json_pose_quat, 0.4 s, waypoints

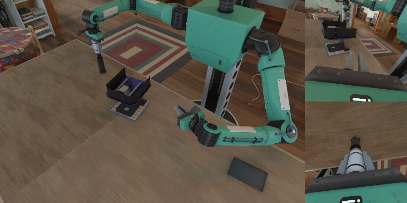R 438 -614 172, -1 0 -100, 0 -100 0, 36. L 523 78 176, -34 -93 -17, -94 34 0, 12. Base. Camera 1095 444 883, -52 -48 -70, -66 75 -2
{"right": {"position": [0.438, -0.614, 0.172], "rotation": [0.001, 1.000, 0.000, -0.004], "gripper": 0.036}, "left": {"position": [0.523, 0.078, 0.176], "rotation": [0.528, 0.438, -0.625, 0.372], "gripper": 0.012}, "base": [0.000, 0.000, 0.000]}

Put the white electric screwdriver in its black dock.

{"right": {"position": [0.437, -0.610, 0.167], "rotation": [0.001, 1.000, -0.001, -0.003], "gripper": 0.026}, "left": {"rotation": [0.528, 0.437, -0.626, 0.372]}}
